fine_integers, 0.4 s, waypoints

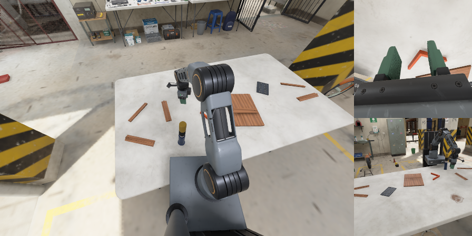R 560 99 133, -3 -12 -99, 96 -27 0, 48. Base. Camera 11 164 733, 55 -2 -83, -3 -100 0
55965,9877,13263,24417,18480,-1471,4771,0,0,0

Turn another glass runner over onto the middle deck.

55972,9788,13294,24425,18476,-1477,4721,4194,-10,-102
